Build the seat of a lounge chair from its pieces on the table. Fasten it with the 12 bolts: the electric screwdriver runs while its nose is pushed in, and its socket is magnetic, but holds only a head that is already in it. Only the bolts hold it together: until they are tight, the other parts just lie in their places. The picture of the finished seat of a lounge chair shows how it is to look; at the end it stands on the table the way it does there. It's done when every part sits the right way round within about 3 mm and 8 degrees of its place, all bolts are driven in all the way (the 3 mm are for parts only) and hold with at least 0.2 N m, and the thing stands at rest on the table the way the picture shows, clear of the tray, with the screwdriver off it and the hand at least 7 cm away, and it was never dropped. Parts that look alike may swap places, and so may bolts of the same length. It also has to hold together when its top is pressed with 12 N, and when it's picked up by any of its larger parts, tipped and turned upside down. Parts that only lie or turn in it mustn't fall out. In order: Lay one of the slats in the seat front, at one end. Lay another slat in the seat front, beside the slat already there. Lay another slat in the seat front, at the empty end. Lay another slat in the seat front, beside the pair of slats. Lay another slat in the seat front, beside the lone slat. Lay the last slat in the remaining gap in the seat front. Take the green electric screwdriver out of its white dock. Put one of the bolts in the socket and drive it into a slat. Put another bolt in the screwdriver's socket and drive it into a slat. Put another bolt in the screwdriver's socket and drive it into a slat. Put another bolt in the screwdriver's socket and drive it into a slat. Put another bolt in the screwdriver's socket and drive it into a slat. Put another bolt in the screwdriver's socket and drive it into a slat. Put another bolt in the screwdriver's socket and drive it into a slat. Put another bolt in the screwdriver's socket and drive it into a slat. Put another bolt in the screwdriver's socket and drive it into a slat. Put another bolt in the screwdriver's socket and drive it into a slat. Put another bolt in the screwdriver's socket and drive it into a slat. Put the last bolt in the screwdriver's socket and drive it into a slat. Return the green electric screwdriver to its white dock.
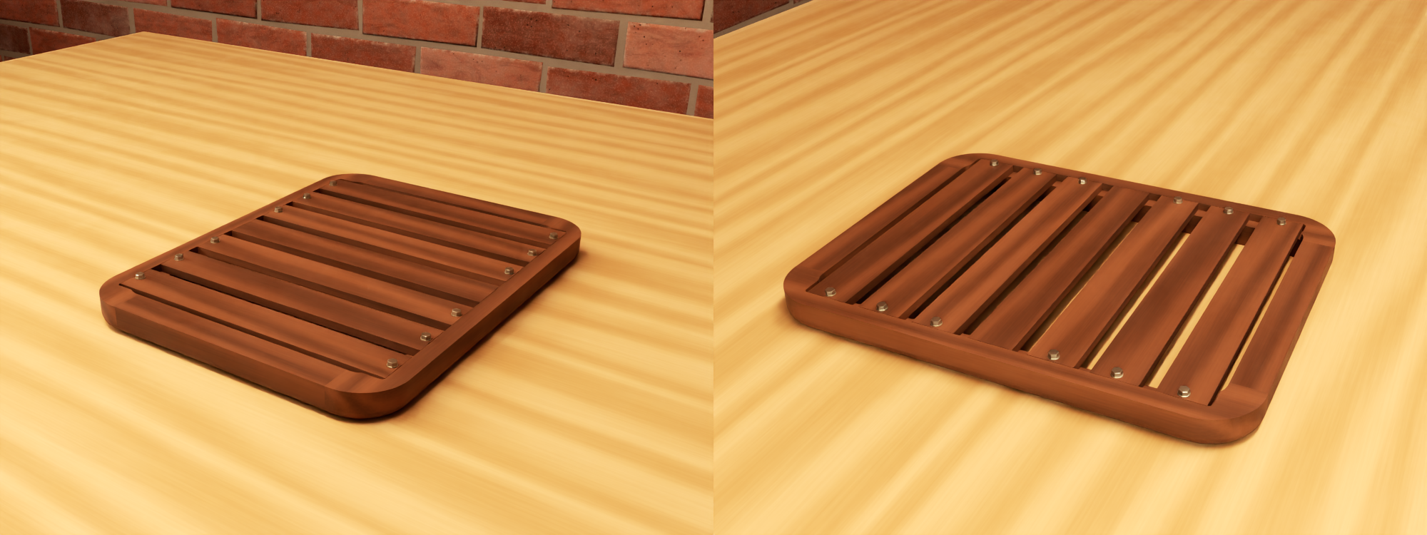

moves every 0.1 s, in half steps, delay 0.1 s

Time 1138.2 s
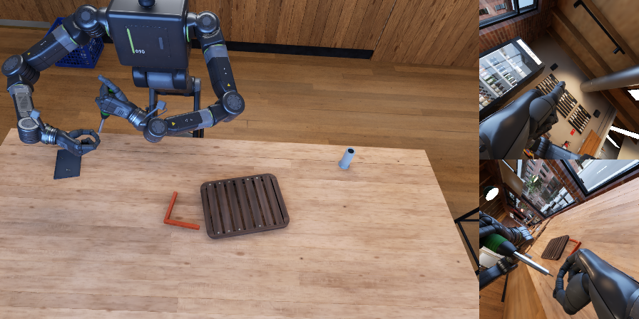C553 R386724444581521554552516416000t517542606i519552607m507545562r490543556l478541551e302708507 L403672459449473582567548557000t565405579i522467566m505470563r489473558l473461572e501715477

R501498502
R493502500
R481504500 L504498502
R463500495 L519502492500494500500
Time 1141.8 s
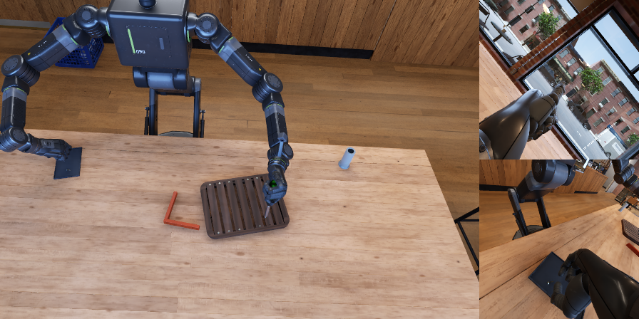C553 R331768454486598515591507542003t518533606i518560608m506543574r490540566l479539559e303707505 L527711376425492435434513574000t565405579i522467565m505470563r489473557l473461572e537713501

L518538488m500496494
L501524502
L499514506
L499506506
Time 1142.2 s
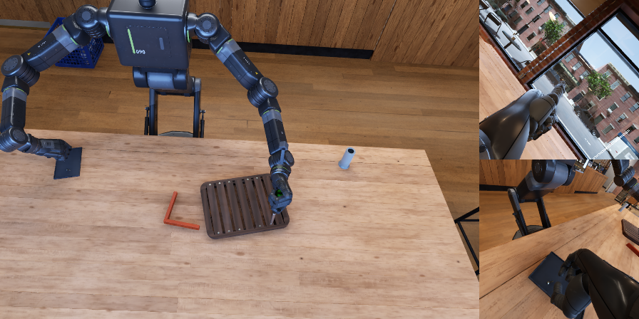C553 R331768454486598515591507542003t518533606i518560608m506543574r490540566l479539559e303707505 L530718374427493432431512572000t565405579i522467565m505470563r489473557l473461572e534715499

L499504503503500498500
hold
hold
hold
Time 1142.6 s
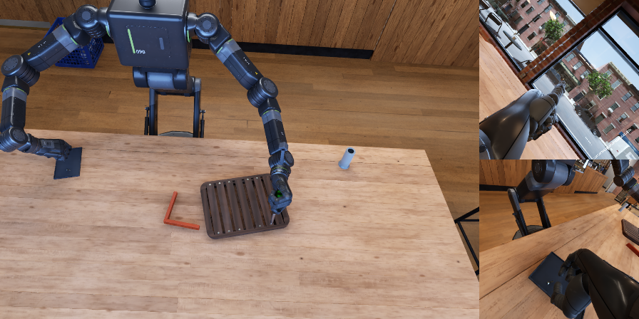C553 R331768454486598516591507542003t518533606i518560608m506543574r490540566l479539559e303707505 L530719375427494432431512572000t565405579i522467565m505470563r489473557l473461572e534716499

hold
hold
hold
hold
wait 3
